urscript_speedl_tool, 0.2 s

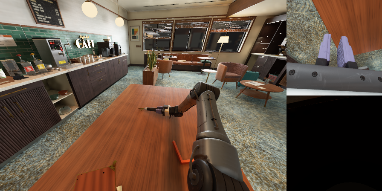R 133 531 699, -90 21 39, -40 1 -92, 34. L -562 406 -244, 0 100 0, 70 0 -71, 17. Base. Head -74 29. Camera 577, 0 48 88, 100 0 0

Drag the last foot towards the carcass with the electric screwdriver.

speedl(in_tool([0.001, 0.071, -0.003, 0.00, 0.00, 0.00]), a=5) # right
rq_move(254) # right
speedl(in_tool([0.000, 0.000, 0.000, 0.00, 0.00, 0.00]), a=5) # left
rq_move(210) # left
set_base([0.000, 0.000, 0.00])
set_head([0.00, 0.00])
